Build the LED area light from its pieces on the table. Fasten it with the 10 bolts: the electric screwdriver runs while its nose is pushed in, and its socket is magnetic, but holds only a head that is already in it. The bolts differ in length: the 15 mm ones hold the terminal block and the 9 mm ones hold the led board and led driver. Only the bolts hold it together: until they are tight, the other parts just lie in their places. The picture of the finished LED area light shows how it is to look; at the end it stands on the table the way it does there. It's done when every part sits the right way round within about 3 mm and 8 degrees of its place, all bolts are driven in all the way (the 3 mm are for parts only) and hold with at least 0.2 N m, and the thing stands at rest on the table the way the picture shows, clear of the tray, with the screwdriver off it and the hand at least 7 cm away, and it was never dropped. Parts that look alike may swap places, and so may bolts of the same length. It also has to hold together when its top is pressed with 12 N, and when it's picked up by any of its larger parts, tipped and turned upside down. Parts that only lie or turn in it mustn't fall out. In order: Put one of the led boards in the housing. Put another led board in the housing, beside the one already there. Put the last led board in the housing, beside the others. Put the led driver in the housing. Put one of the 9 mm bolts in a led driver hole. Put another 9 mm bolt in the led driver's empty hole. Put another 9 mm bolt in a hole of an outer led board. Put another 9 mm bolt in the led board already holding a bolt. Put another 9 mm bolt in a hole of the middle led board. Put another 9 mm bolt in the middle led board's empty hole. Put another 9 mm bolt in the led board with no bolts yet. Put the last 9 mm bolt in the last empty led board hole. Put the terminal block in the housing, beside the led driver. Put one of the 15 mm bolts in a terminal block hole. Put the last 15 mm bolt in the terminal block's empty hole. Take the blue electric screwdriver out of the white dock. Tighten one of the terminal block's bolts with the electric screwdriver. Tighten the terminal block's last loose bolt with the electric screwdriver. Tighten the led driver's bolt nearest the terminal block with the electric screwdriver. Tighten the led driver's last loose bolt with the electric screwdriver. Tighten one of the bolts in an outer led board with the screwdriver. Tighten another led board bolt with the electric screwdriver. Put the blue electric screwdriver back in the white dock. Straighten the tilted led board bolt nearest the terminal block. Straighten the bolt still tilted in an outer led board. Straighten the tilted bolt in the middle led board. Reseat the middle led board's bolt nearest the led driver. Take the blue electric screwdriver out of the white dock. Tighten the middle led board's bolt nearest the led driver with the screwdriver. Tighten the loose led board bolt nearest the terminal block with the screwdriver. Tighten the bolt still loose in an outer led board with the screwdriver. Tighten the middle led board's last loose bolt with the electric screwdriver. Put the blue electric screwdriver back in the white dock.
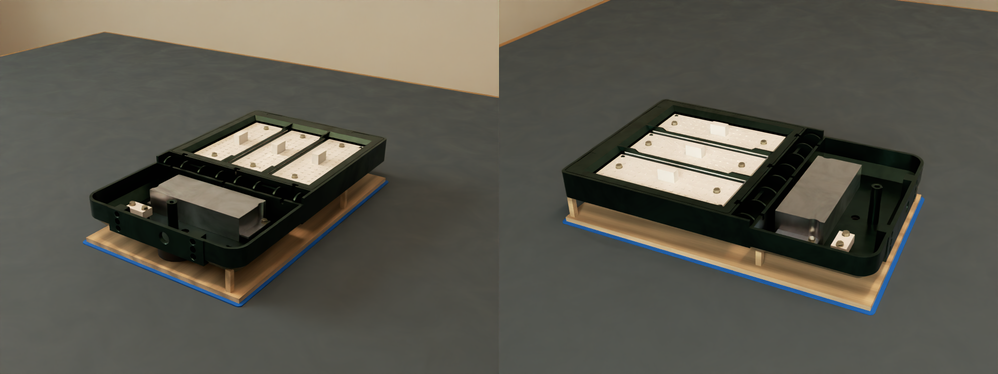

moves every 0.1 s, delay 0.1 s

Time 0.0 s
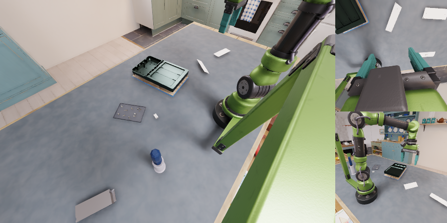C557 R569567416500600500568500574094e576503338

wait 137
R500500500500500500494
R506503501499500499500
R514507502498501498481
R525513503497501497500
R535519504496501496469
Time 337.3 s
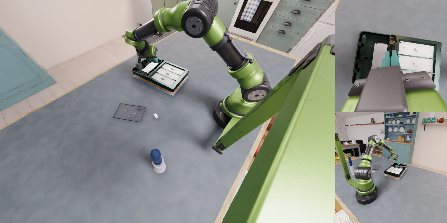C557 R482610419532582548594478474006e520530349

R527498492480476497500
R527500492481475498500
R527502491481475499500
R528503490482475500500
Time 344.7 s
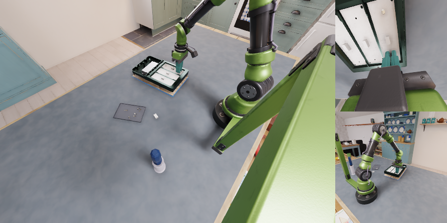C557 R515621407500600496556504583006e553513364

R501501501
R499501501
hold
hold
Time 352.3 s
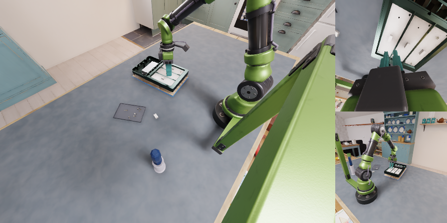C557 R499613389507599485496516599013e550513362

R473501468492470503503
R474502468491470503500
R475503468491470503500
R475503469491470504500
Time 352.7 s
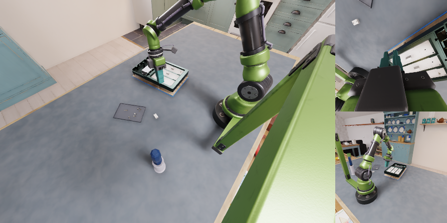C557 R487614375512596476453526584014e544517364

R475503469490470505500
R476503470489471505500
R475504471489471506500
R474505470488471507500
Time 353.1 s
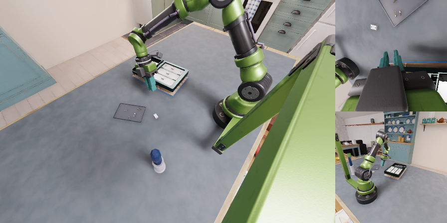C557 R477615362518593469420532551016e535524367

R474505470488471507500
R475505470488472508500
R476505470488472508500
R476505470487472509500
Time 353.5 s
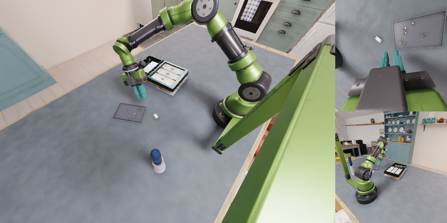C557 R465617350523589461404528507016e525534369

R475506471487473509500
R474507472486474510500
R476509475487476510500
R480513479489480509500
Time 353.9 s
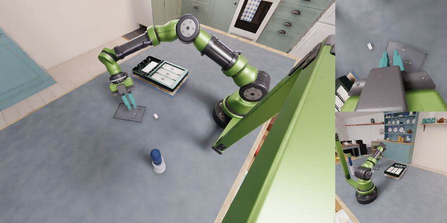C557 R454620337528584454407511465016e514548366

R486516484492485506500
R493517492495492503500
R497514498
R499507500500500501500
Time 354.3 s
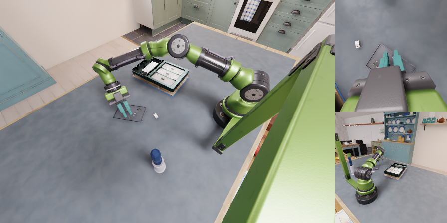C557 R450626332531582451415500447016e507560362

hold
hold
hold
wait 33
R500504500
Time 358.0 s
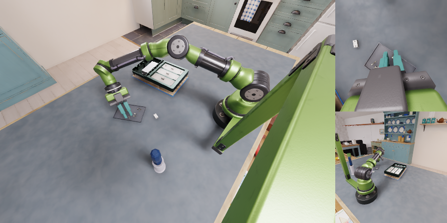C557 R449627332530582451415500448016e507560362

R500508500
R500510501
R500508501
R500505500
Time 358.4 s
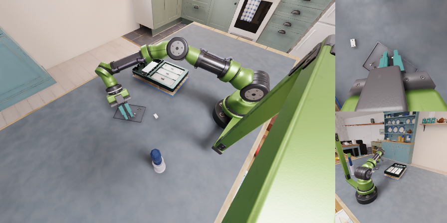C557 R449630332530582451415500448016e507562362

R500502500
hold
R500500500500500500494
hold
R500500500500500500494
hold
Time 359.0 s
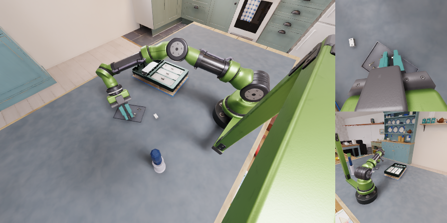C557 R449631332530582451415500448016e507562362

R500499500500500500497
hold
R500500500500500500497
hold
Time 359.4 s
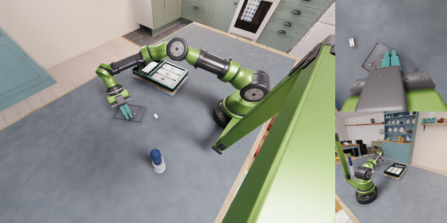C557 R449631332530582451415500448006e507562362

hold
R500500500500500500504
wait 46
R500498500
R500490500
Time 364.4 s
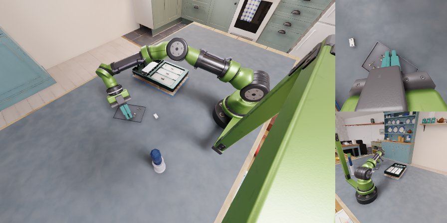C557 R449631332530582451415500448006e507562362

R501480502500501500500
R502472510501505500500
R504469519503509500500
R507474532504515501500
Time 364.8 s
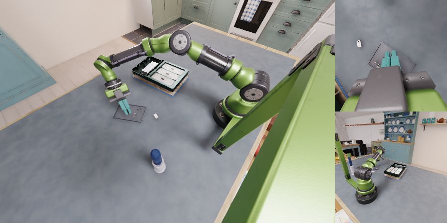C557 R450622335527583451412500452006e509557363

R509482543505519501500
R510488549505521501500
R510490549504522501500
R511492547503523501500
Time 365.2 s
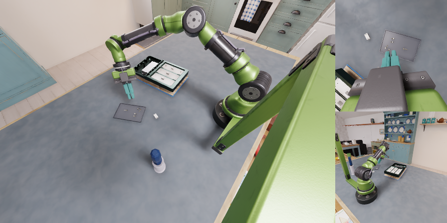C557 R454614353512586451402501479006e520545373

R512494546502522501500
R513495547502522501500
R512496549501523501500
R512498549500523501500
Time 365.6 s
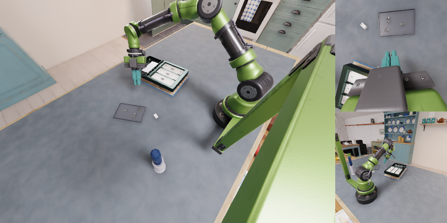C557 R460612373494588453401500513006e533537381

R513499549499523501500
R511497551498523502500
R509495553498522502500
R507496553497522502500
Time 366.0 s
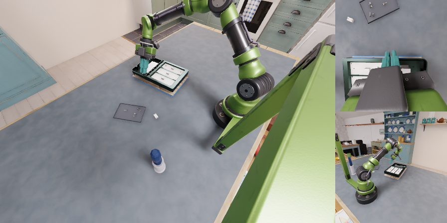C557 R465610398474586457413498549006e545535388

R507499551496522502500
R508502546496520503500
R509506538496517503500
R506514524497511501500
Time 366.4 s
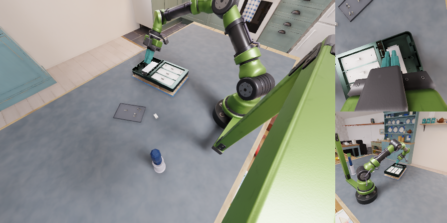C557 R469611418459582461431499572006e551539394

R503521511499505500500
R500518503
R500512501
R499508500500500500500
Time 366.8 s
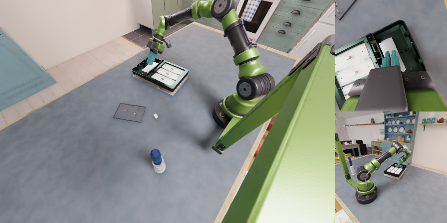C557 R470618421457582462434500575006e551542396

R499506500500500500515
R499503500500500500508
hold
hold
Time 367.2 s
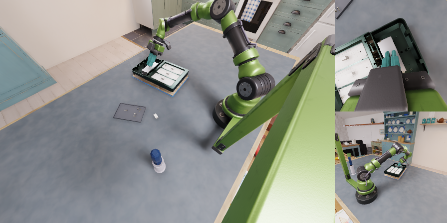C557 R469620421457582462434500575006e550543397

hold
hold
hold
hold
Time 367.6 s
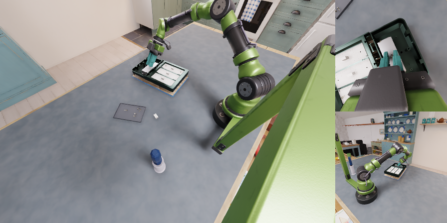C557 R469620421457582462434500575014e550543397

hold
hold
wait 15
R500500500498500502500
R500499500495500506500
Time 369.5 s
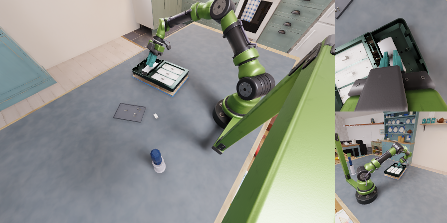C557 R469620421457582462434500575014e550543397

R500499500491500510500
R499499500487500514500
R499497500484500518500
R500497500482500520500
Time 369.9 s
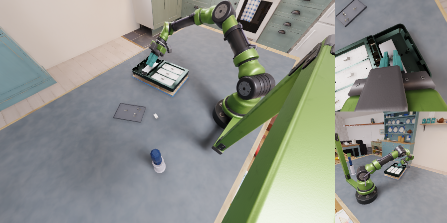C557 R469619421444567451434500575014e555549401

R501498501483501519500
R501500501487501515500
R501500501491500510500
R501501501495500506500
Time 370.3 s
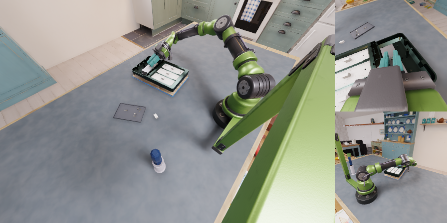C557 R470618421430539440435500576014e562563408

R500501500497500504500
R500501500498500502500
R500501500498500502500
R501501501498500502500
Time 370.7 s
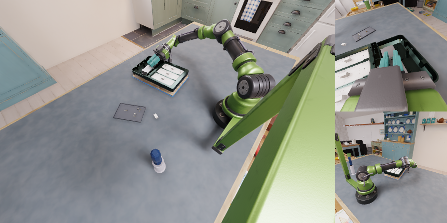C557 R470619421428532438435500576014e563567409

R501500501498500502486
hold
hold
hold
